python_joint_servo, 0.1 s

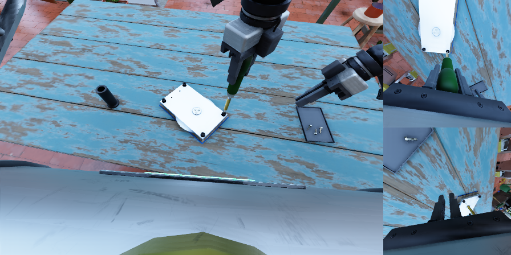R joints 38 70 -39 101 103 -88 -41, 384 -309 885, -10 47 -88, -88 38 30, 12. L joints 106 -1 -97 87 107 -83 -52, 374 -90 984, 0 -2 -100, 67 -74 1, 34. Torso joints 383. Base. Head 4 64. Camera 102 4 1235, 44 3 -90, 7 -100 0
right.servo_j([0.658, 1.225, -0.680, 1.755, 1.793, -1.534, -0.708])
right.gripper.move(0.012)
left.servo_j([1.858, -0.013, -1.695, 1.525, 1.868, -1.446, -0.900])
left.gripper.move(0.034)
torso.move(0.383)
base.move(0.000, 0.000, 0.000)
head.move(0.070, 1.118)

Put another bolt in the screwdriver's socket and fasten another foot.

right.servo_j([0.657, 1.225, -0.686, 1.693, 1.725, -1.611, -1.154])
left.servo_j([1.860, -0.012, -1.694, 1.525, 1.870, -1.447, -0.899])
left.gripper.move(0.000)
